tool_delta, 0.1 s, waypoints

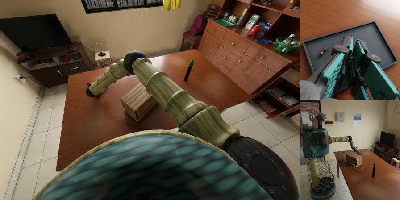R -513 773 665, -30 71 63, 90 0 43, 6. Base. Head -16 54. Camera 809, 0 81 59, 100 0 0

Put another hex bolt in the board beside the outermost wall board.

R524518469495491506495 B500500500 E498500
